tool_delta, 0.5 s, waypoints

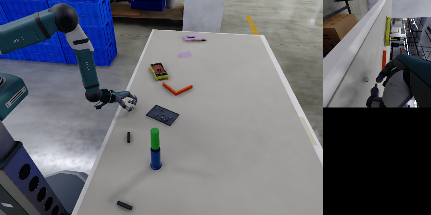R -141 769 878, 70 68 -20, 38 -12 92, 6, tips 17 32 106, 18 62 108, 6 44 74. Base. Camera 1551, 0 66 75, 100 0 0

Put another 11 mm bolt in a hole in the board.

R509504499487467487499t500499500i499500500m500500500 B499500500
